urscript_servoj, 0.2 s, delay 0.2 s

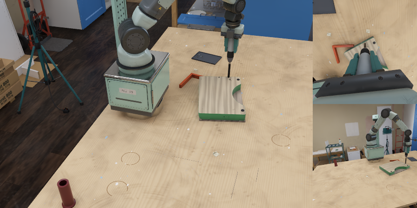R joints -31 37 16 106 -14 38 149, 347 303 960, 1 3 -100, 100 -8 0, 32. Camera 557 -1236 1749, -30 76 -58, 94 34 -5
servoj([-0.5430, 0.6447, 0.2818, 1.8446, -0.2439, 0.6631, 2.6057])
rq_move(168)

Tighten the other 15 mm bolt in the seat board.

servoj([-0.5459, 0.6470, 0.2792, 1.8463, -0.2465, 0.6593, 2.6089])
rq_move(255)
